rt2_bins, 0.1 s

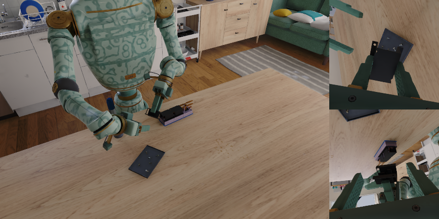R 508 -94 946, -43 64 -64, -83 -56 0, 75. L 449 4 934, 45 -62 -64, -48 44 -76, 37. Base. Camera 1122 -249 1517, -71 32 -63, 44 90 -5

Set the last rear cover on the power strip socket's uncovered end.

0 130 126 131 128 128 128 81 124 137 126 132 139 135 254 128 128 128
